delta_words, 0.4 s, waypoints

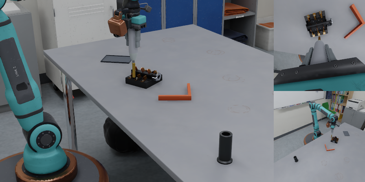R -35 568 1818, 0 100 0, 79 0 -62, 38. Base. Camera 764, -1 40 92, 100 3 0

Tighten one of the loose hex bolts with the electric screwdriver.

R right 7 down 1 away 8 tipaway 0 close 38
